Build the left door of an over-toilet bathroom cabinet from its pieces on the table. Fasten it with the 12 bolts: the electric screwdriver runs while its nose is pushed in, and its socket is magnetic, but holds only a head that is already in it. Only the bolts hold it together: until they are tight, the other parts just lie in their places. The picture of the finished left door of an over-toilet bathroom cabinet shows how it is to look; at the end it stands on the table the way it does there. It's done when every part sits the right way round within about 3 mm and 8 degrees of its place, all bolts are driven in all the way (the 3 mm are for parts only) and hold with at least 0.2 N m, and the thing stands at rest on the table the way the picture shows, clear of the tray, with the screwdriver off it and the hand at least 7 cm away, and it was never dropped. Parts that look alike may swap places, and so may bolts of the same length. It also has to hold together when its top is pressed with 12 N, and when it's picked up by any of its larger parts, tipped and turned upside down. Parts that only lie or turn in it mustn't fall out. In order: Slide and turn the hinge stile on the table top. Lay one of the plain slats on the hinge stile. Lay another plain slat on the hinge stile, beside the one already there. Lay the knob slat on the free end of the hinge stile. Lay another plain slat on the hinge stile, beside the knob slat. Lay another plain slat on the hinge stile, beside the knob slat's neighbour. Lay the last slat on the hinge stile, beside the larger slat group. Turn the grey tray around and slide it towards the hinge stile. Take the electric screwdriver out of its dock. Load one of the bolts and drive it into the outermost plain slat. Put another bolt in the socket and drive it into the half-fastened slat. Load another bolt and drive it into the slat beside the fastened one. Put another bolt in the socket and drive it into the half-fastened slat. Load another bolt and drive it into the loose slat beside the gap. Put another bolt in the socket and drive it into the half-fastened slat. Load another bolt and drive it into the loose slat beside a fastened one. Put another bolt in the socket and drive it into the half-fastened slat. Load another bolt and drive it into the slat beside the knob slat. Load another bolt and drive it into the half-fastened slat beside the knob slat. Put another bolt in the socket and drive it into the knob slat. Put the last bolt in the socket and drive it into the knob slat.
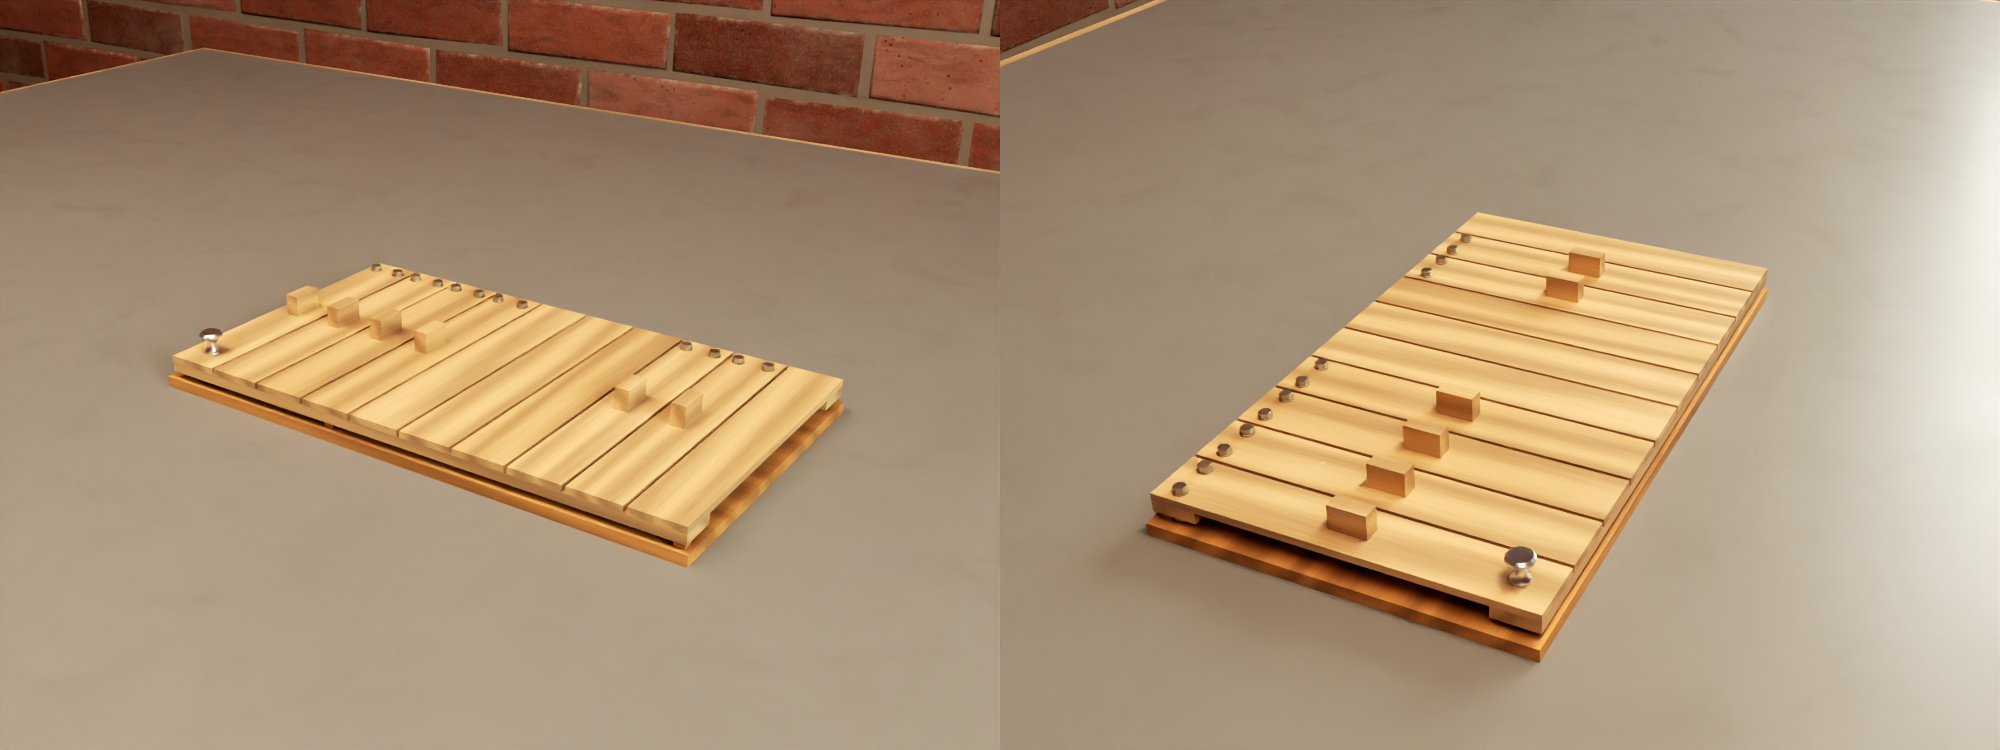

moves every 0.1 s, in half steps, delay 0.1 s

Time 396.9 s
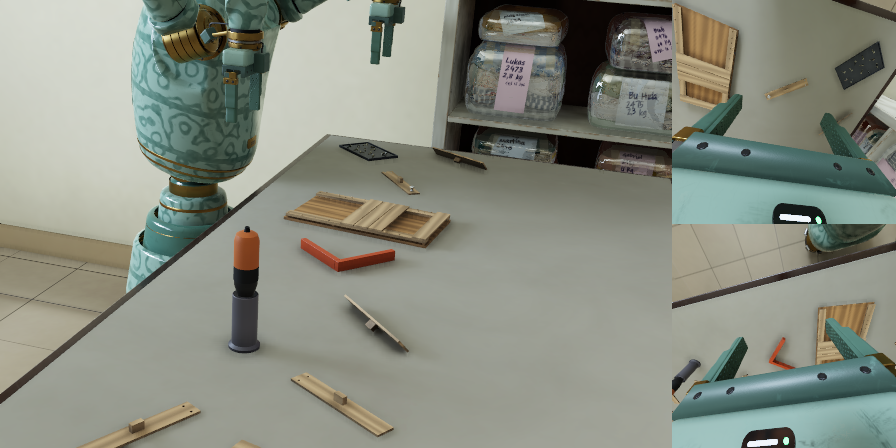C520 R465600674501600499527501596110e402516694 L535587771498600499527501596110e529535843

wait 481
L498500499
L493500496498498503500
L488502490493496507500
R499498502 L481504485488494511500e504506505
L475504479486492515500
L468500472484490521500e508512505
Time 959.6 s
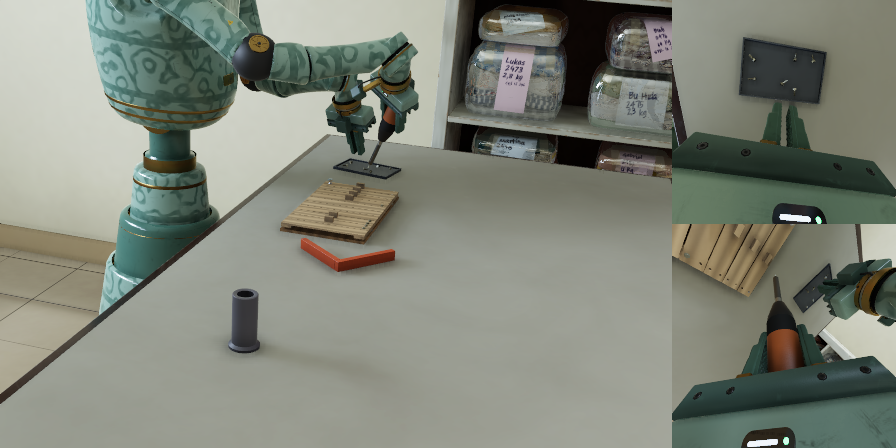C520 R543615735511581557436461567037e468573681 L527647784519591537590498456009e460605808

R496500481490498489500 L501502513491436503500e516488468
R498500482490500489500 L502502511490436501500e522490481
R499498480489500491500 L502500511488438500500e520490487
R499498480489498491500 L502500511489438498500e517492489
R499498480489498491500 L505500508489438498500e516492494
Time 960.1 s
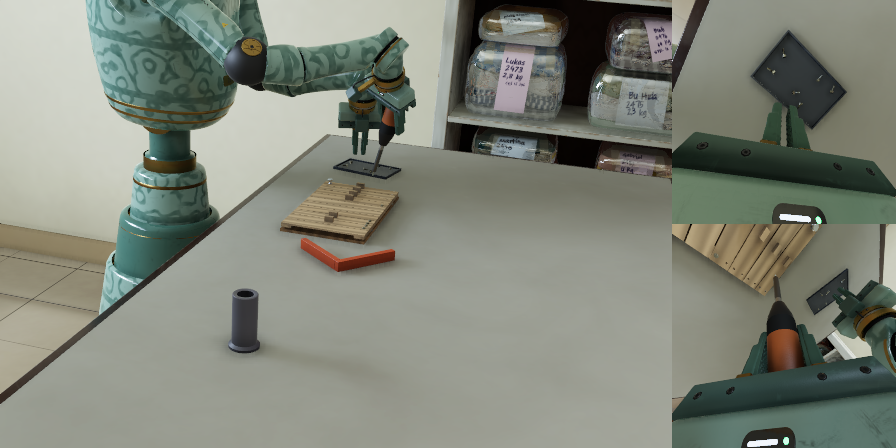C520 R542615730518585549433474569037e465574676 L527647787497595532599498514009e464602802

R499500480488500490500 L506502506489436495500e514494497
R499498480489500488500 L506502509489436495500e510496499
R499498480490500489500 L505504510490438493500
R500500481491500492500 L508504510491438492500e504500505
R499500483491500492500 L509506508492436490500
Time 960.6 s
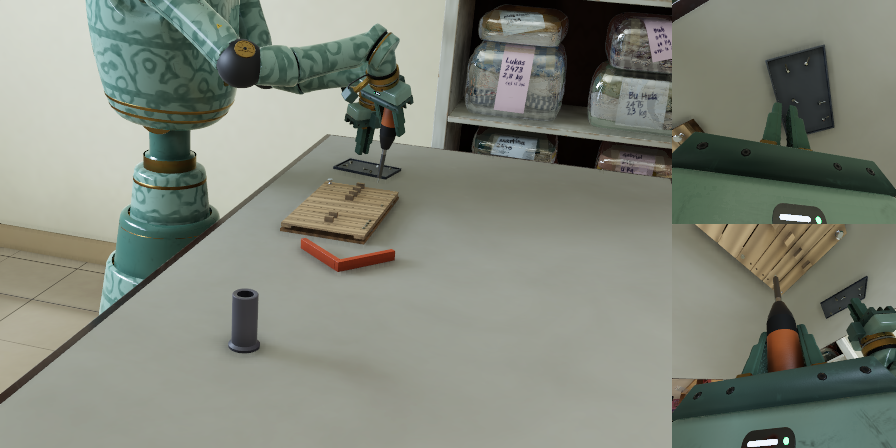C520 R542616725526588541431487571037e463575673 L528648789487597518578499563009e467601801

R497500486491500492500 L508510510494436491500e498502506
R497500486491500492500 L508512510495438490500
R499502487493498493500 L510514511495438490500
R499508490494498494500 L510516511496438488500
R498514492496500495500 L510516511498440489500e489508517
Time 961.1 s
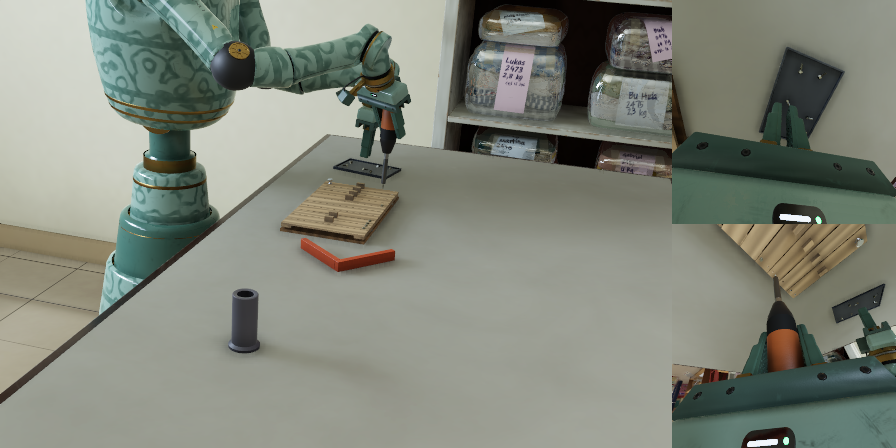C520 R542617721532588534430499571037e460576670 L531652791489599504523499597009e465602803

R497516493 L508514510498444489500
R498514496 L506512509497452491500e488508514
R499512497 L504508505498462492500
R500510500 L504506505499472494500
R499506502 L503502502499484497500
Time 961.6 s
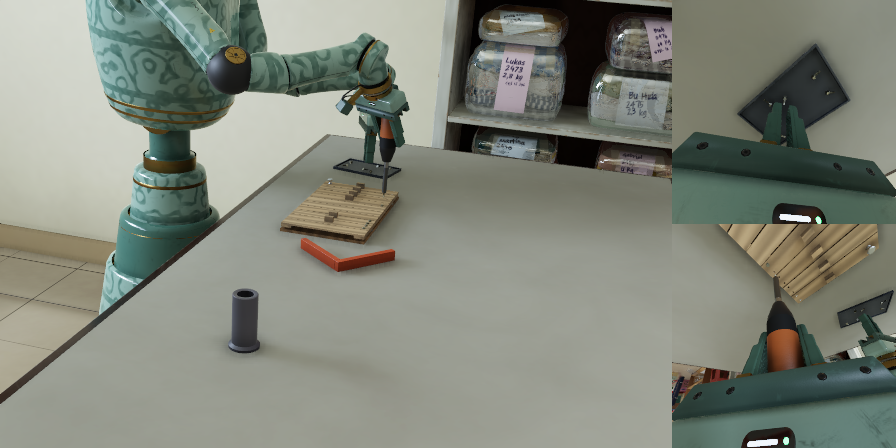C520 R542621719534588532430501571037e459577670 L533655793497600499481501598009e463603805

hold
hold
R498496499
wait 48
L499502502
R500500500 L499506502
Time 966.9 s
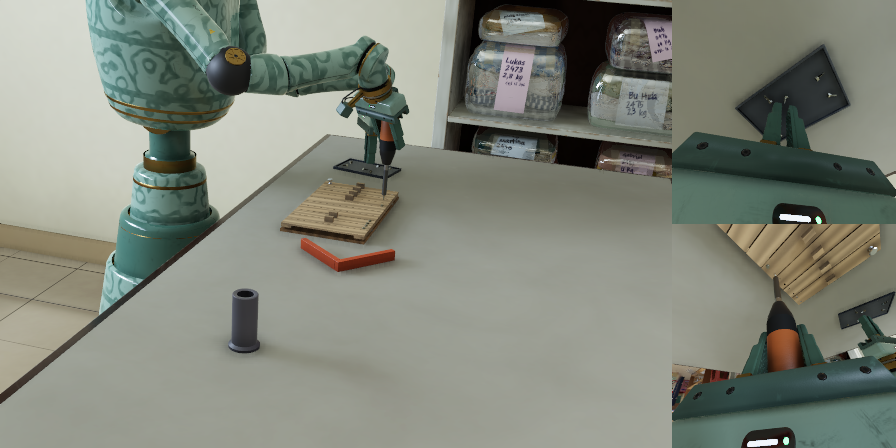C520 R542622719534588532430501571037e459578670 L534656793498600498474501597009e463603805

R502502501 L499508502
R500504500 L500508500498500499500
R498502499 L498508499
R498500499 L498508499
L500508500501502498500
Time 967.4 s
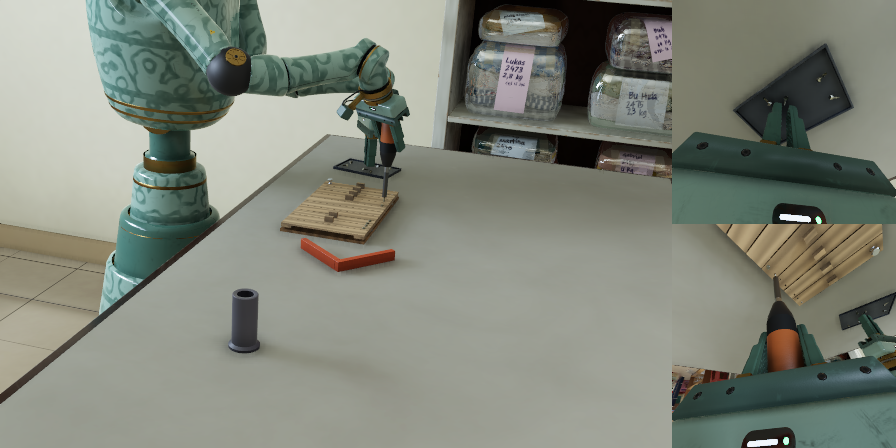C520 R542623719534588532430501571037e459578671 L534658793498600498474502597009e463604806

L502506501
L499506502500500500500
L500504500
L498504499
L500506500
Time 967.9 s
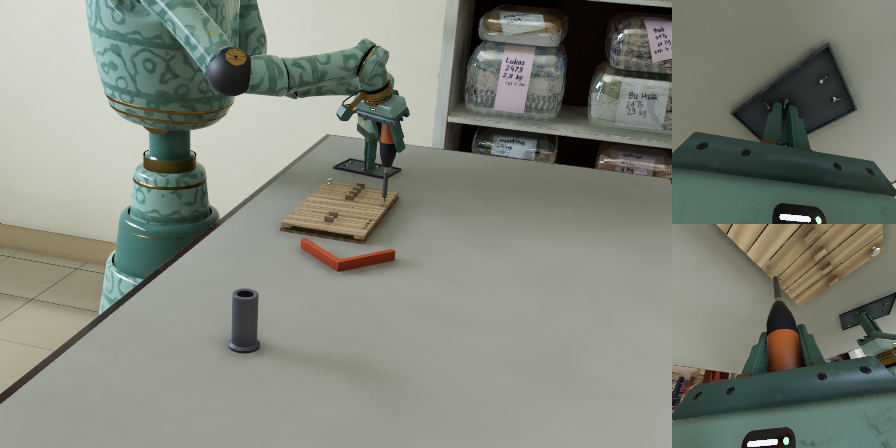C520 R542624719534588532430501571037e459578671 L534660793499600498475502597009e463604807

L499508502
L500506500
L500500500
hold
hold
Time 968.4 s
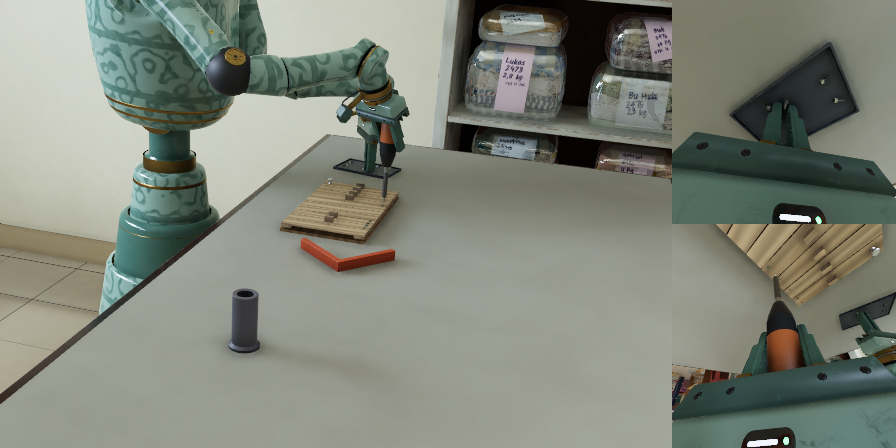C520 R542624719534588532430501571037e459578671 L534661793498600498475501597009e463604808

hold
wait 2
L498500499500500500497
hold
L498498499500500500497
hold
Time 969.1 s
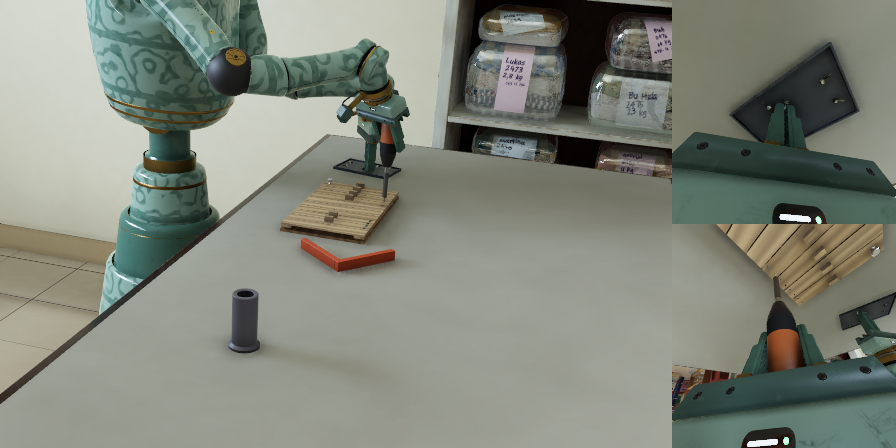C520 R542624719534588532430501571037e459578671 L534661793498600498475501597002e463604808

hold
L500500500498500499509
hold
hold
hold
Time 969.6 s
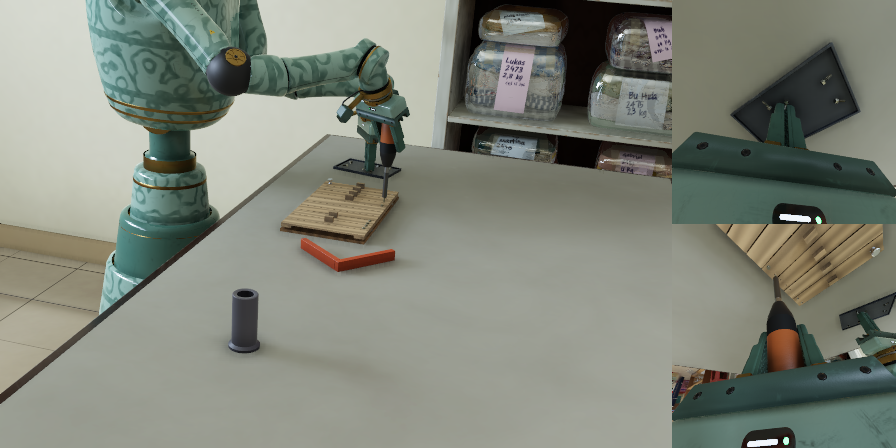C520 R542624719534588532430501571037e459578671 L534661793499600498475502597002e463604808

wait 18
R498502499
R498508499
R499512502
R499512502
hold
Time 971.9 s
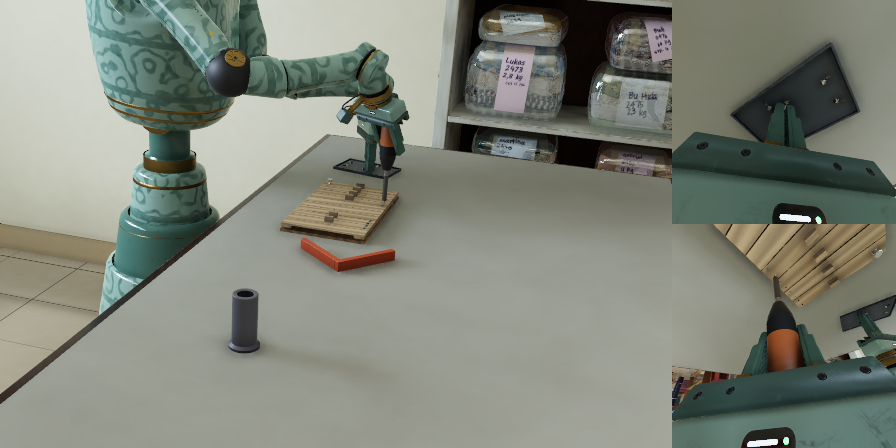C520 R542626719534588533430501571037e459579671 L534661793499600498475502597002e463604808

hold
hold
hold
R498500499 L500498500500500500490
R498504499 Le505502518
R498506499 Le510504543
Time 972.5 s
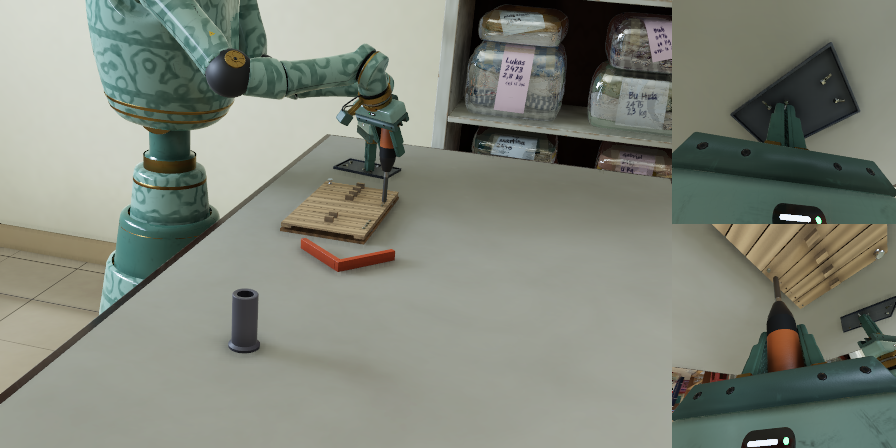C520 R542626719534588533430501571037e458579672 L534661793499600498475502597002e464604809

R500508500 Le516502560
R500508500 Le521500564
Le524496566
R498508499 Le528490564
R498508499 L502490501e522490547
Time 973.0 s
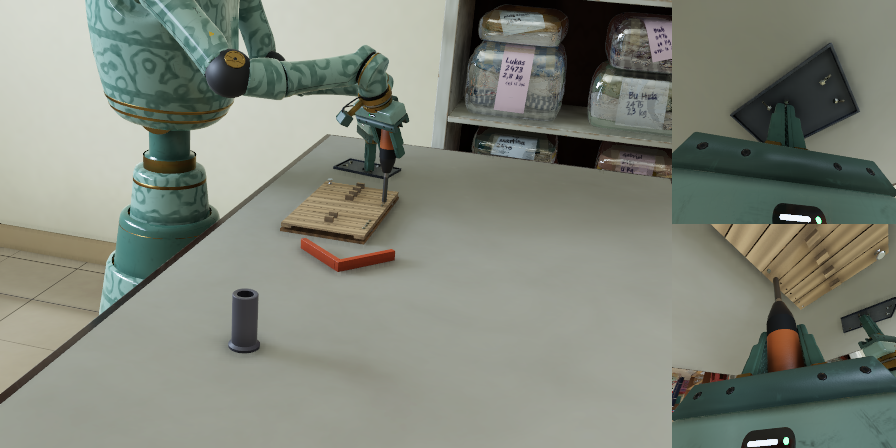C520 R542627719534588533430501571037e458579672 L534661793499600498475501597002e468604822

L501474503
R498510499 L499458494498500503500
L497446479494498506500e512494489
L497452453489494510500
L499468428480490516500
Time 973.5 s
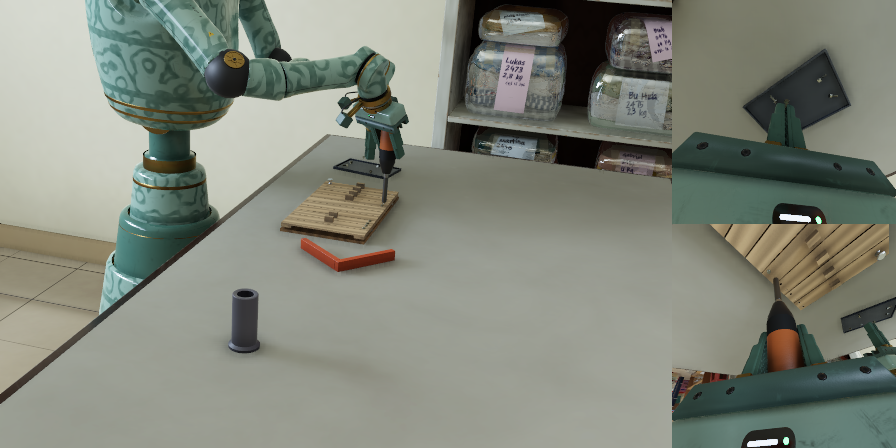C520 R542627719534588533430501571037e458579672 L534650789495600493473505596002e472602825

R500510500 L500484409474490519500
L499492403469488518500
R497510501 L499496403470486516500
L500496405470488516500
R498510499 L501496407470488516500
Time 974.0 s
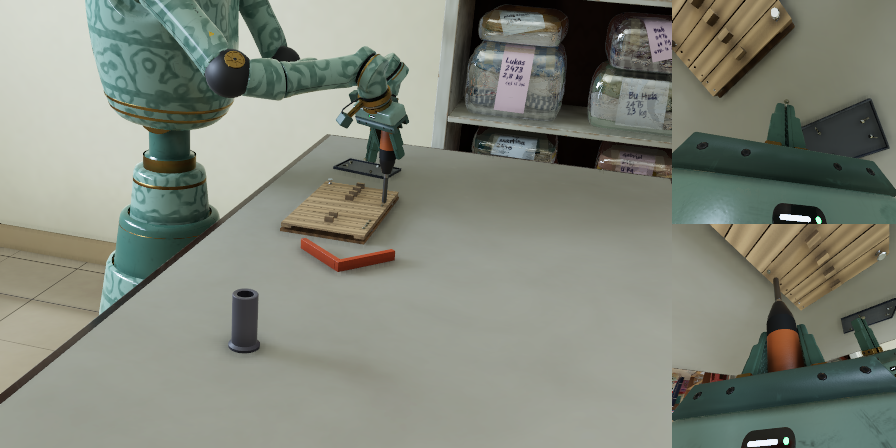C520 R542627719534588532430501571037e458580672 L533648763481592467460523589002e478598811

L498496408469486518500
L497496410472488517500
L497496412473488516500
L500504431477490514500
L500520457483492508500
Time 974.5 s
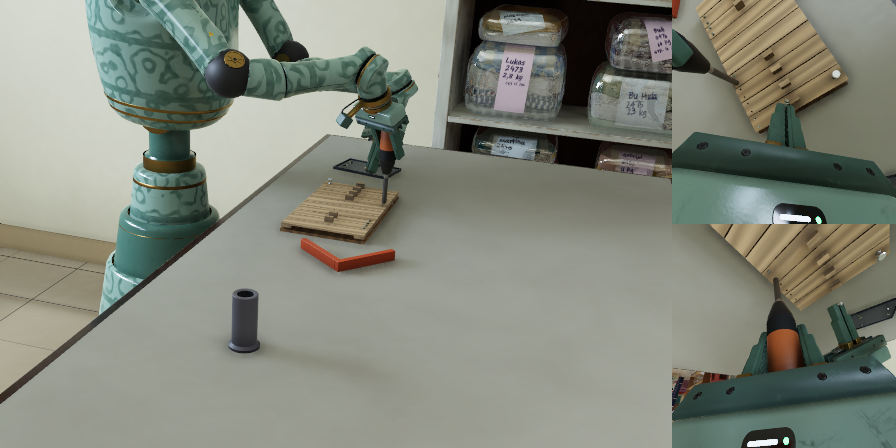C520 R542628719534588533430501571037e458580672 L532647741472579445447535577002e482594803

L501530479491494503500
L499532494
L500524500
R498510499 L500518500
hold
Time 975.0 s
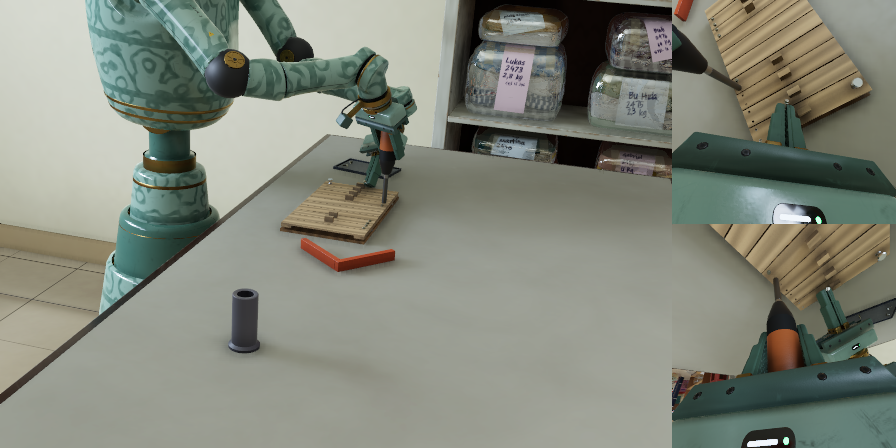C520 R542628719534588533430501571037e458580672 L532654737471574440444538574002e485591800

L500504500
L500502500
R500510500
hold
hold
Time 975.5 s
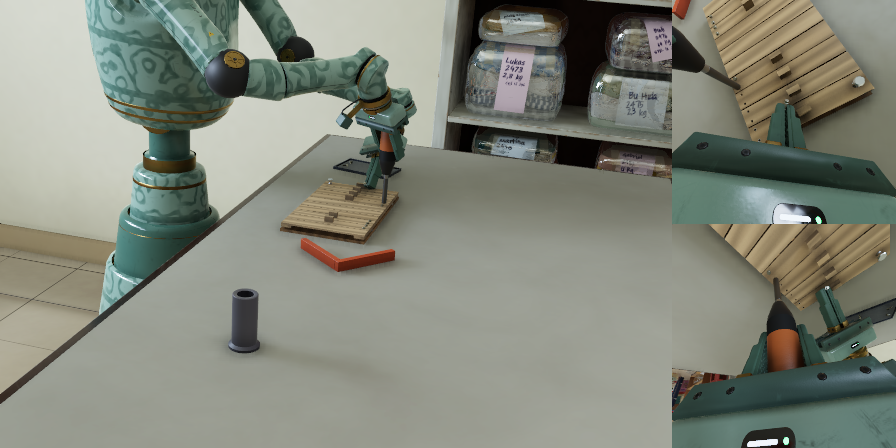C520 R542628719534588533430501571037e458580672 L532654737472574440444538574002e485591800

R498510499
hold
hold
hold
hold
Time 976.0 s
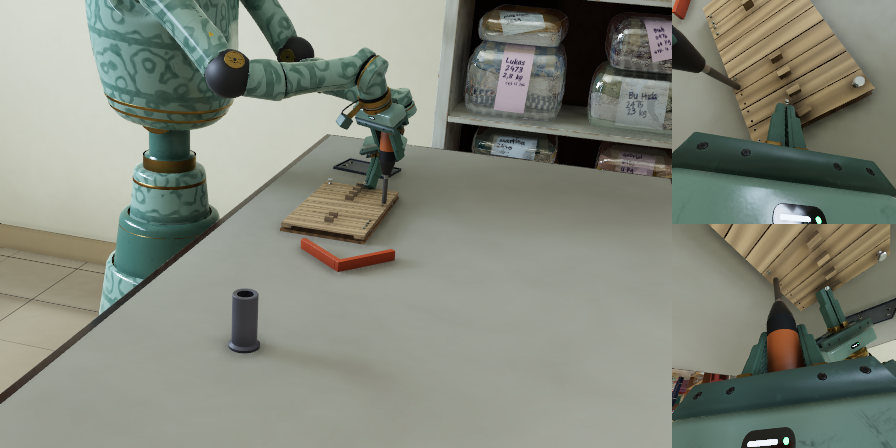C520 R542628719534588533430501571037e458580672 L532654737472574440444538573002e485591800

R498510499 L500502500
hold
hold
R500510500 L501504498
hold
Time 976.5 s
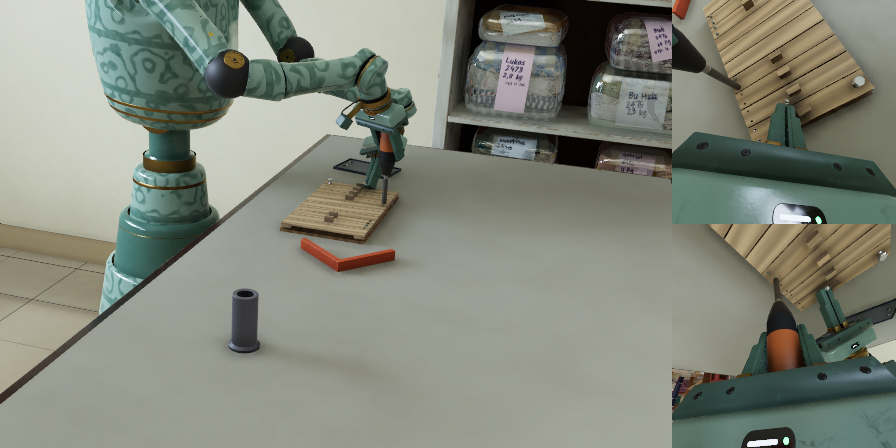C520 R542628719534588533430501571037e458580672 L532654737472574440444538573002e485591800

hold
R498510499
hold
hold
hold
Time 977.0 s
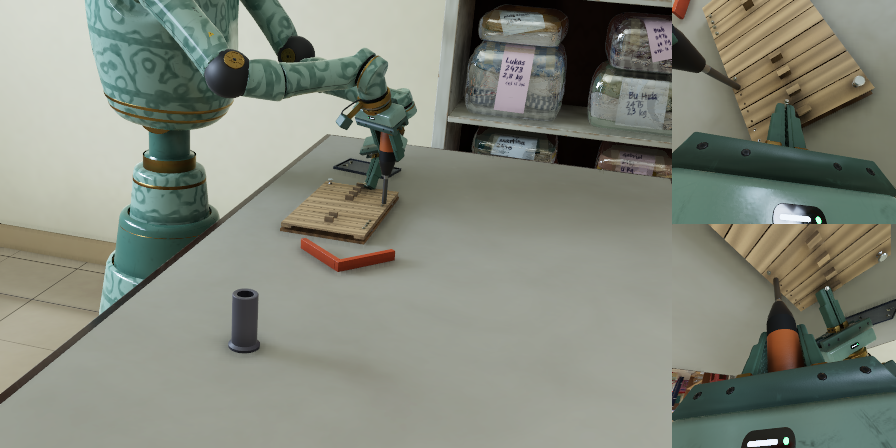C520 R542628719534588533430501571037e458580672 L532654737471574440444538574002e485590800

R498504499
R497498501
R500494500
R500490500
R500486500
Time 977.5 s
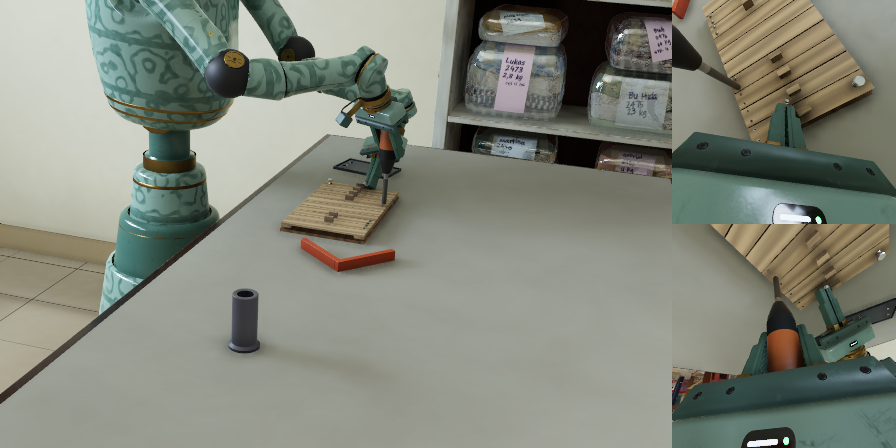C520 R542627719534588532430501571037e458580672 L532654737471574440444538574002e485590800

R499480502
hold
hold
R501498498
hold
hold
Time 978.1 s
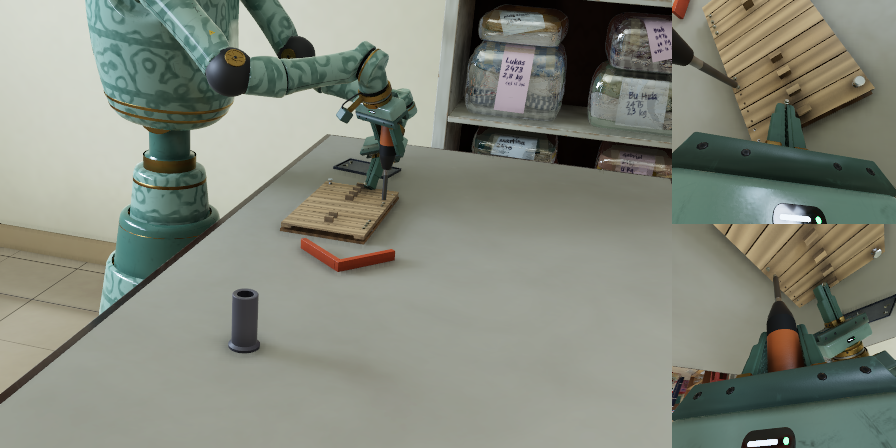C520 R542625719534588532430501571037e459579671 L532654737471574440444538574002e485590800

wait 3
R497490501 L500498500
R496476502501498498500 L499488502
R486468510502494494500 L498478503
R469472525503490485500 L498466506502502501500
R452480538503486478500 L495466516504504505500
